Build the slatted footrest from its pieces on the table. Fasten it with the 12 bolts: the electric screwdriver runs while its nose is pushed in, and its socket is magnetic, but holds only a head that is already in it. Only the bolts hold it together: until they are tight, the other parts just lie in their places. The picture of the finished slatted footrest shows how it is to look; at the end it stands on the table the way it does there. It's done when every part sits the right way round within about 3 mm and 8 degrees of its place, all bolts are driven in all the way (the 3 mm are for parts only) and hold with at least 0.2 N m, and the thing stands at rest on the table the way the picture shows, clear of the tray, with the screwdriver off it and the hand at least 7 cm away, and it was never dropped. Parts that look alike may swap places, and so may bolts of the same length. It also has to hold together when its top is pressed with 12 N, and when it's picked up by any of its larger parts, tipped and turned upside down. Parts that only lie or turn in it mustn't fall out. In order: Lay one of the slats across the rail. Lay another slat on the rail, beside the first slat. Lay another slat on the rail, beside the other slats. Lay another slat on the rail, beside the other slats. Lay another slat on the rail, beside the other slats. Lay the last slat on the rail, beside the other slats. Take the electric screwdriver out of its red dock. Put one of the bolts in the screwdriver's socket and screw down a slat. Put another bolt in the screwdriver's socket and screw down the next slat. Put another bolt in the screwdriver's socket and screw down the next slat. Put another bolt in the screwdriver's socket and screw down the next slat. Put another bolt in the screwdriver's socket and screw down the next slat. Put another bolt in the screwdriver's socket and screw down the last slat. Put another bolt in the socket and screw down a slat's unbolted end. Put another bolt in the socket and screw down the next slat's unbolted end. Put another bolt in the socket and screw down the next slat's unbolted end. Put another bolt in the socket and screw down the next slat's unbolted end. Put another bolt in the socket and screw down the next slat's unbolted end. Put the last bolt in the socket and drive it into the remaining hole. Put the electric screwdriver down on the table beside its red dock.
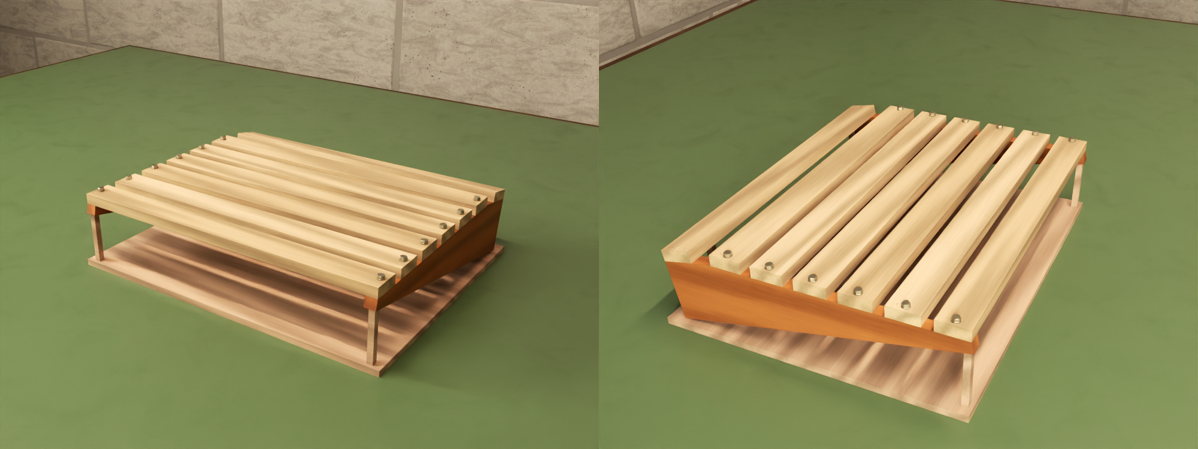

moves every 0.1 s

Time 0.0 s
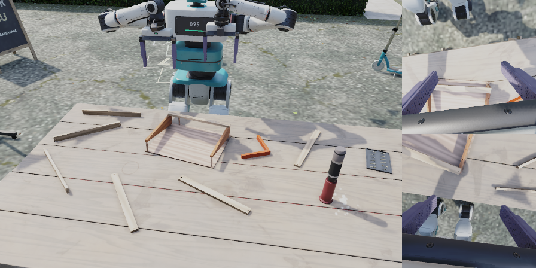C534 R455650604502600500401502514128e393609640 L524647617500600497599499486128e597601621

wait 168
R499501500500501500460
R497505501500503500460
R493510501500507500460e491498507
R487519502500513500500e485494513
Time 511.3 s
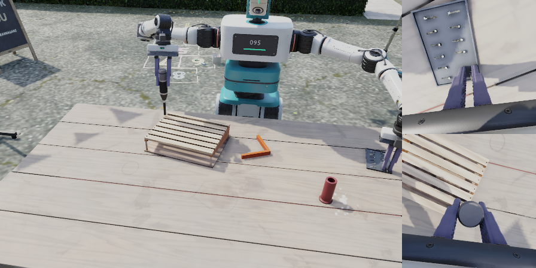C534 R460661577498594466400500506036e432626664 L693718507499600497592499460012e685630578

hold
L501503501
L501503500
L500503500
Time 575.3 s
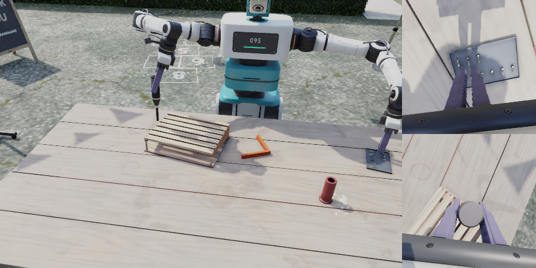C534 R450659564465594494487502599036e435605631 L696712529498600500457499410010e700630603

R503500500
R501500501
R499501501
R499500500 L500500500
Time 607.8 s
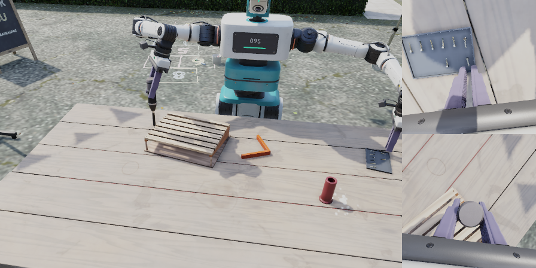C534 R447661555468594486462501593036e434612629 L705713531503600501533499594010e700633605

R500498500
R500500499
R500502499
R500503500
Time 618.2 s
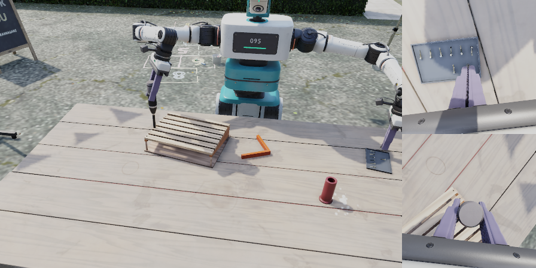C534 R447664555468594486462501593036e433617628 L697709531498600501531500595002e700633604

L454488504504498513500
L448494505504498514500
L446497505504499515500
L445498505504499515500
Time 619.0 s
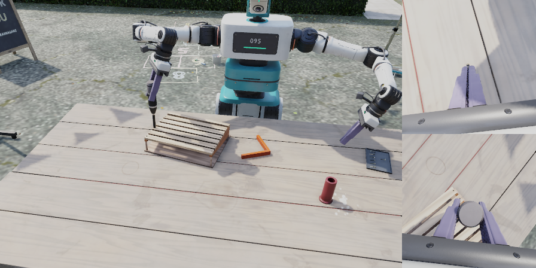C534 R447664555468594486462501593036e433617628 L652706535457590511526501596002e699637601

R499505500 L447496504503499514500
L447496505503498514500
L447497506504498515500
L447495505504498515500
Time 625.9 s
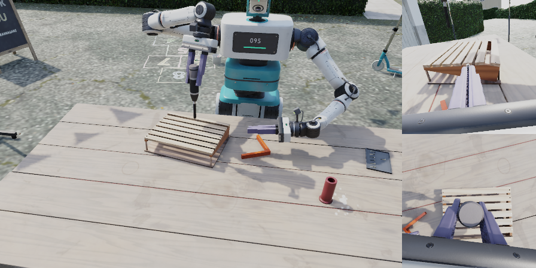C534 R497638534485593467412503548036e451600601 L553696543402514515515499599002e670674587

R550494496500484500500
R551497499500484500500
R551502501500483500500
R550505504500484500500
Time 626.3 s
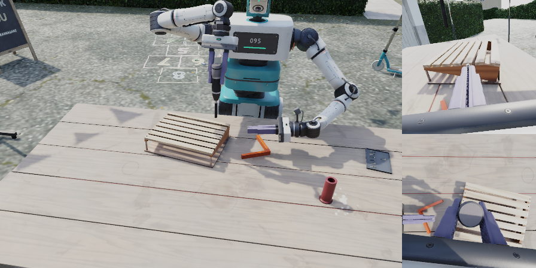C534 R519638533493593464403503525036e461597593 L553696543402514515515499599002e670674587

R550508507500484500500
R549510509500484501500
R548513510501485501500e524499485
R545515510501486501500 Le501497498
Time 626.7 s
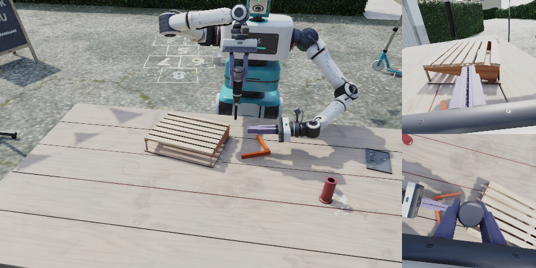C534 R541643537501593464400501501036e471596586 L553696543402514515515499599002e670674587

R538515508501487500500
R528515507501490500500
R514514504
R504511502
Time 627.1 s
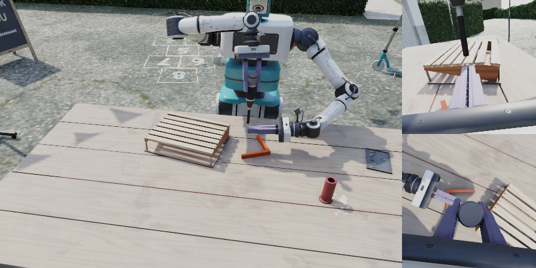C534 R554650540505594466401500487036e478598581 L553696543402514515515499599002e671673586

R500505501
hold
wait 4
L500499500
hold
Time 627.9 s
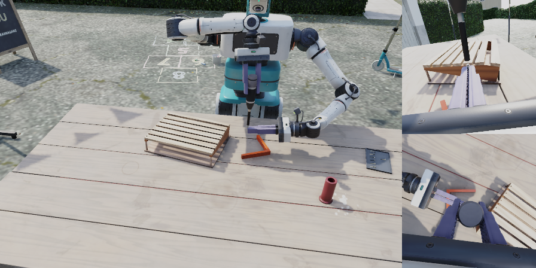C534 R554651540505594466401501487036e478599581 L553696543402514515515499599002e671673586

hold
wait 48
R501501500
R502503499
R501503499
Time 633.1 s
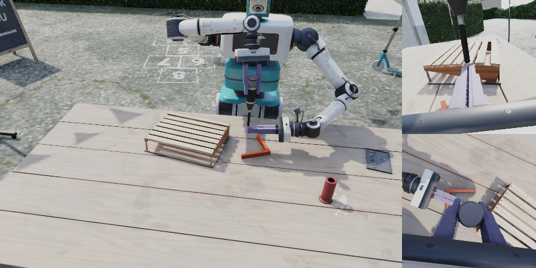C534 R554652540505594466401501487036e478599581 L553696543402514515515499599002e671673586

R500502500
R500502502
hold
R501501501500499500500
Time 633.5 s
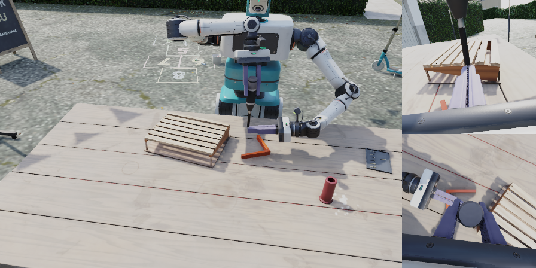C534 R554653540505594465401501488036e478600581 L553696543402514515515499599002e671673586

R502501500
R501501500
R500501501
R499503501
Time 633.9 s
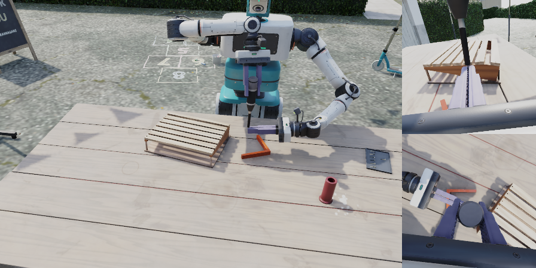C534 R555654540505594465401500487036e478600581 L554696543402514515515498599002e671673586

R499505500
R500505500
R501504499
R500503499
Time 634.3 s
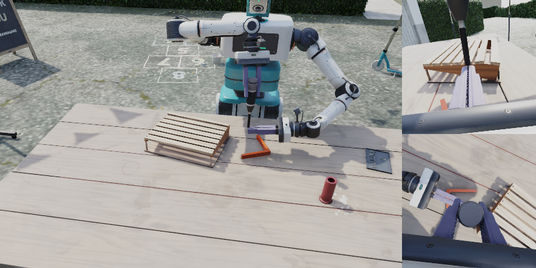C534 R555655540505594466401501487036e478601580 L554696543402515515515498599002e671673586

R498503499
R499502499
R501501498
R501501499
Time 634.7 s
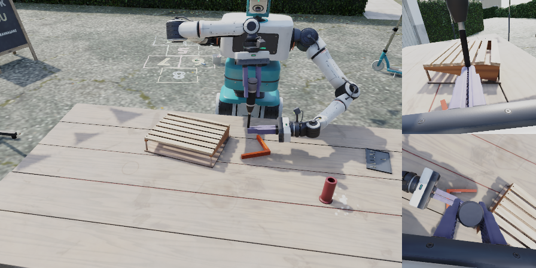C534 R555655540505594466401501486036e478601580 L553696543402515515515499599002e671673586

R500500500
R499498500
R499497500
hold
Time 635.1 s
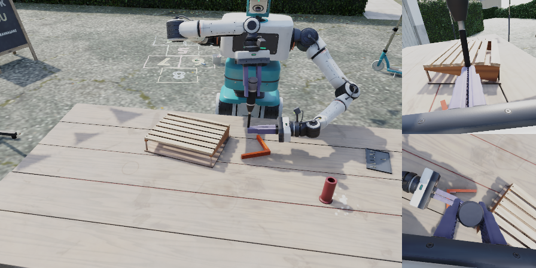C534 R554654540505594466401501487036e478600580 L553696543402514515515499599002e671673586

hold
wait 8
L500500501500500500515
L500500501500500500508
R500499500
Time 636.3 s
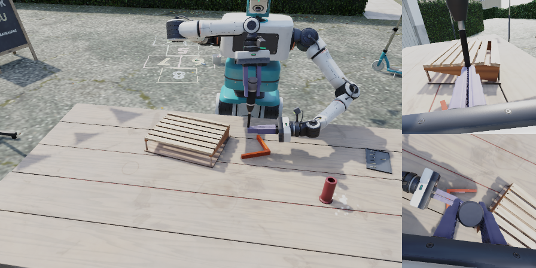C534 R554654540505594466401501487036e478601580 L553696543402514515515499599010e671673586

hold
hold
hold
R500498500 L501500500
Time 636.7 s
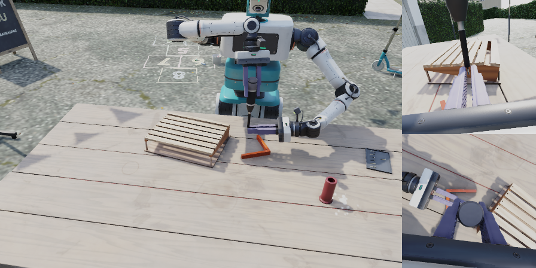C534 R554654540505594466401501487036e478600580 L553696543402514515515499599010e671673586

R500494500 L505500499
R499489500 L511499498
R493484501500503500500 L522499497503499498500
R483481501500506500500 L532500495507498495500
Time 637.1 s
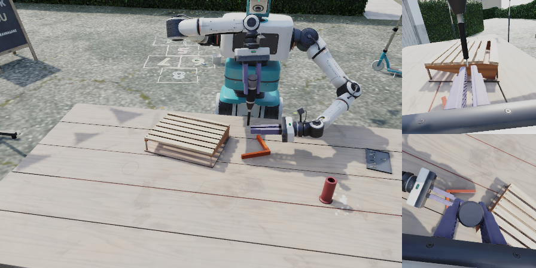C534 R553650540505594466401501488036e478599581 L559696542402515515515497599010e674671587

R469487501499511500500 L540502493514496489500
R456495502499515500500 L545504492520493483500
R450500503500517500500 L548506493523492481500
R450501503501517500500 L548507494524491481500
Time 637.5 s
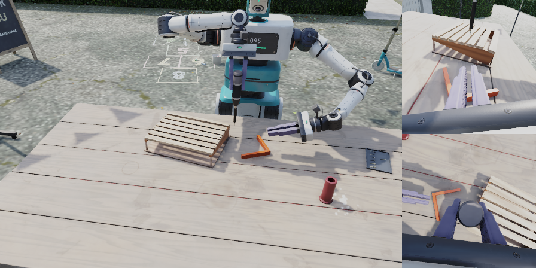C534 R536647540498593464400501509036e467598588 L578697539406532512502468595010e685658590

R449502503501517500500e472502521 L548507494524490481500
R448502502500517500500 L548506494524489482500
R449500503500518500500 L547505494523487482500
R450500504500518501500 L546505494521485482500
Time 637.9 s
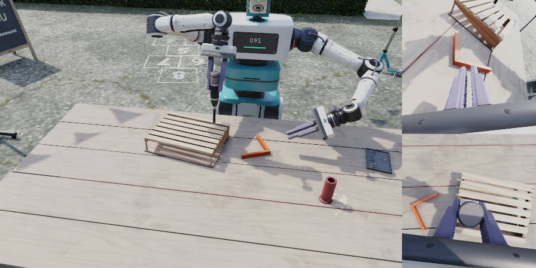C534 R513648541490594467406502534036e455601597 L598700537416553512474440576010e693646593

R450500503500517501500 L545505494520483483500
R450500503500517500500 L545505494520482483500
R450501504500517500500 L544504494519480483500
R450501504500517501500e484505523 L544504494517479483500
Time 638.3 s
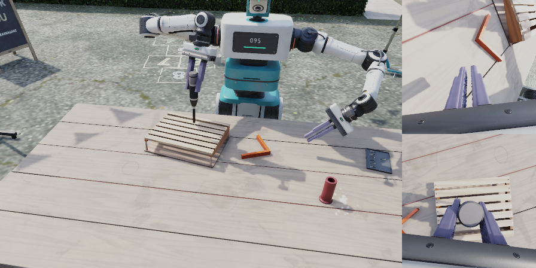C534 R493649542482594470416502555036e445604607 L616702534427567509444433549010e697638597

R450500504500517501500 L543504495516478483500
R451499504500518500500 L543503495515477484500
R450500503500518500500 L542503495514476485500
R450501503500517501500 L541503495513475485500
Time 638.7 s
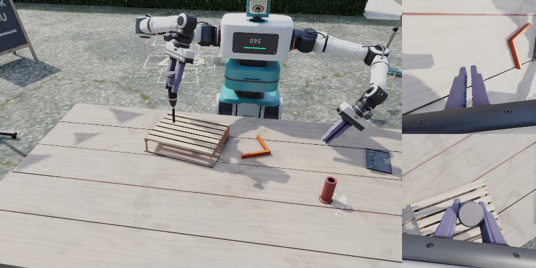C534 R471650544475594476434501575036e440607615 L635703532443582505419442510010e699634601

R451501503500517501500 L541504494512474485500
R453501504500517500500 L541503494510473486500
R460506503500514500500e494503511 L540503495509473487500
R470511503500511501500 L539503495508472487500
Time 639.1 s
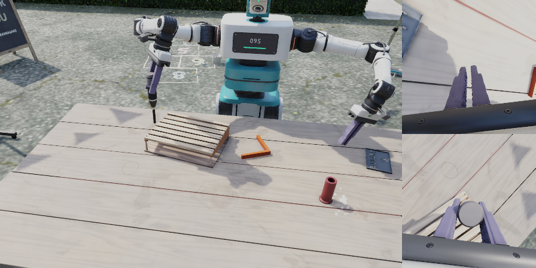C534 R448652545469594484456501590036e437610621 L655705530462593500414465462010e700631603

R483512501499506501500 L539503495507472486500
R494511500 L540502495506472486500
R500505500500500500500 L540501496506471487500
L539503496505472487500
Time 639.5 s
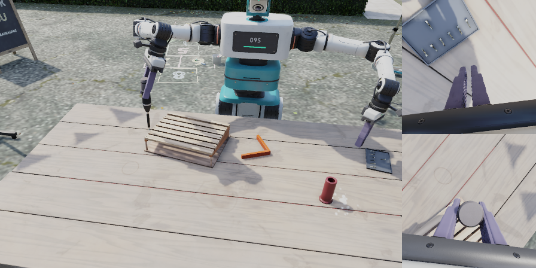C534 R443657546468594485461501592036e436612622 L672705528482598498434486426010e700630603

L535508496505475488500
L528514497504479490500
L517516499502488494500
L506514500501496498500
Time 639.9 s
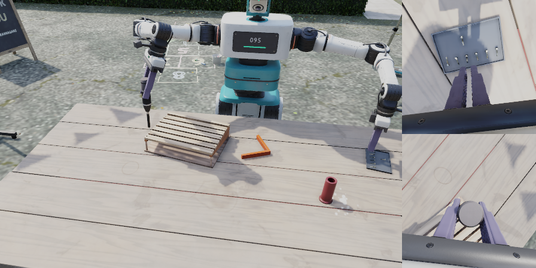C534 R443657545468594486461501592036e436612622 L684710527496600500458499409010e699632600

L501509500
hold
hold
hold
hold
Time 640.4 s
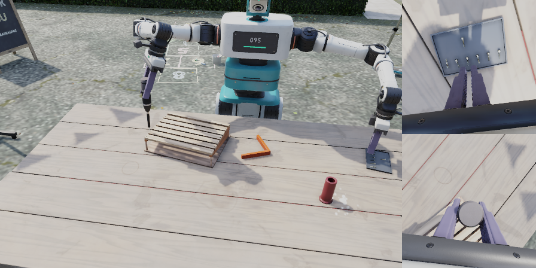C534 R443657545468594486461501592036e436612622 L684712527497600501459499409010e698633600

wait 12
R501500501
R501501501
R502502501
R503502501
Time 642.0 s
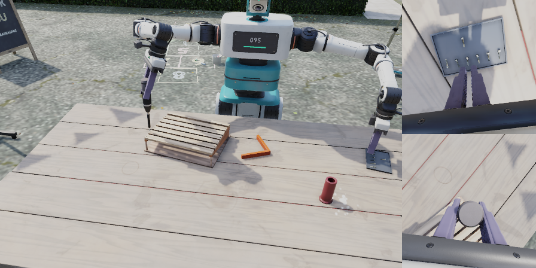C534 R443657546468594485461501592036e436612622 L684712527497600501459499409010e698633600

R502502501
R502502502
R501502501
R500501500
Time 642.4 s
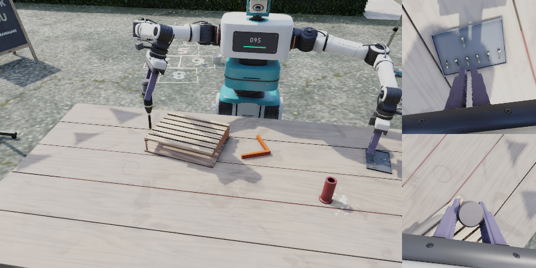C534 R444659546468594486461501592036e435613623 L684712527497600501459499409010e698633600

R500500500
R502500500
hold
R499499501
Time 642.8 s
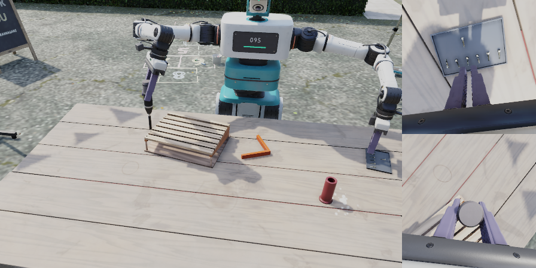C534 R444660546468594486461501592036e435613622 L684712527497600501459499409010e698633600

R499499500
R501499499
R502499500
R501499502
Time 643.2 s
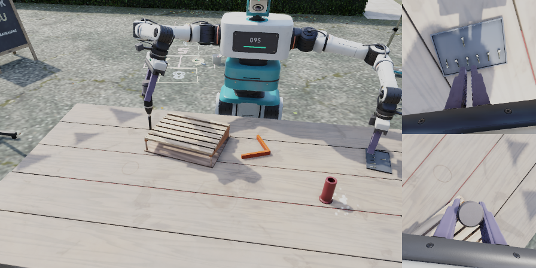C534 R444660546468594486461501592036e435613622 L684712527497600501459499409010e698633600

R499499502
R499499498
R500499498
R503499501
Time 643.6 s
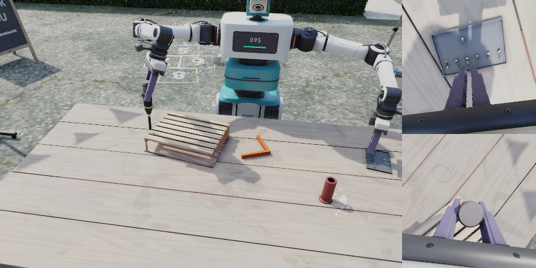C534 R444660546468594486461501592036e435613622 L684712527497600501459499409010e698633600

R502499502
R499499501
R499501499
R500502499
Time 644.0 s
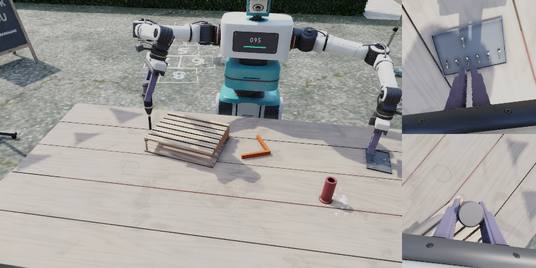C534 R444660546468594486461501592036e435613623 L684712527497600501459499409010e698633600

R500503500
R500503501
R500504501
R500506501
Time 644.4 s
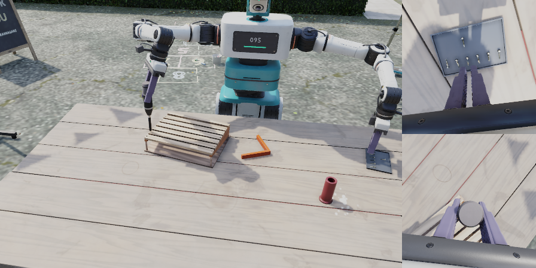C534 R444662546468594485461501592036e435614623 L684712527497600501459499409010e698633600

R500499500
hold
hold
hold
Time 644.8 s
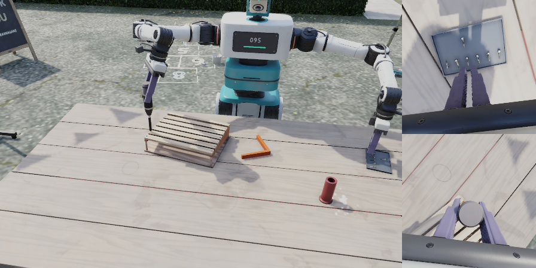C534 R444662546468594486461501592036e435614623 L684713527497600501459499409010e698633600

hold
hold
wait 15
R499501500
R498503500
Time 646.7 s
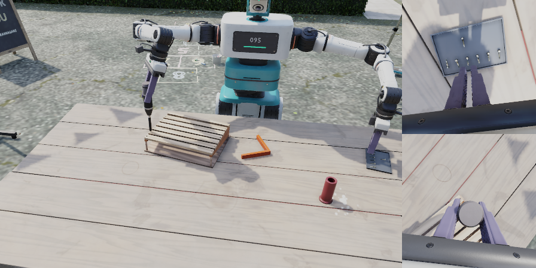C534 R444662546468594486461501592036e435614623 L684712527497600501459499409010e698633600

R499504499
R502505498
R503505500
R502504502
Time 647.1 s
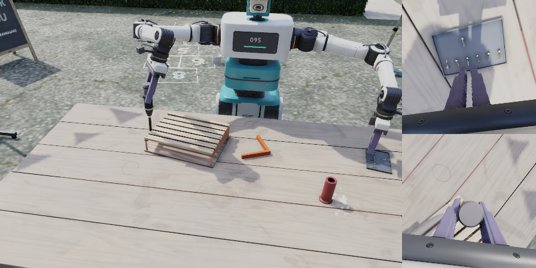C534 R444662546467593486462500592036e435614622 L684712527497600501459499409010e698633600

R500504503
R497505502
R497505501
R499505499
